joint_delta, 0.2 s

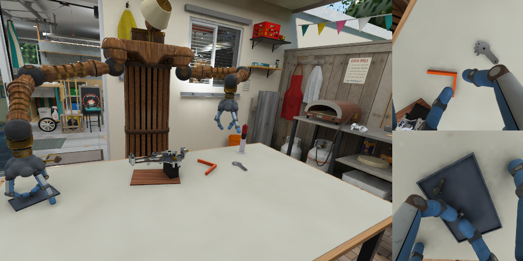R joints 67 82 -115 79 86 -64 52, 657 -578 12, 0 0 -100, 80 -60 0, 9, tips 0 -14 163, 117 0 176, 0 14 163, -117 -1 176. L joints 78 94 -97 125 89 -82 -43, 522 399 239, 0 0 -100, 0 100 0, 31, tips 0 25 179, 146 0 158, 0 -25 179, -146 0 158. Torso joints 338. Base. Camera 1549 -221 540, -89 36 -27, 36 93 7

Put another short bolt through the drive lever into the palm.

R498496497496498502501497t500502500i522501487m500498500r477501487 L499500500499501499500500t500500500i500500500m500500500r500500500 B500500500
